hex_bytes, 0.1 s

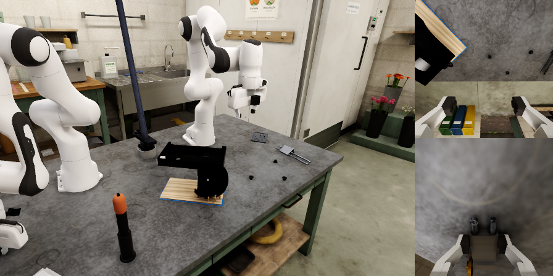R -643 631 554, -12 99 1, 99 12 -5, 37. L 170 322 995, 0 100 0, 76 0 65, 80. Camera 649, 1 41 91, 100 -2 0

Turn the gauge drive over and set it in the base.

800800800800800800FFF7FF7ED800800800800633
